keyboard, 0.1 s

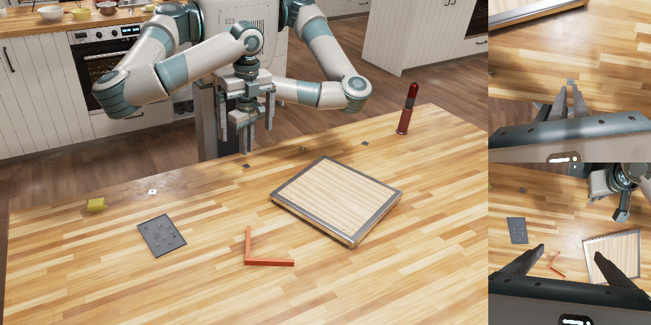R 4 545 912, 0 100 0, 91 0 42, 128. L 6 749 1119, 0 100 1, -75 0 -66, 15. Camera 820, 0 58 81, 100 0 0

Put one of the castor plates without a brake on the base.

L> a2 f6
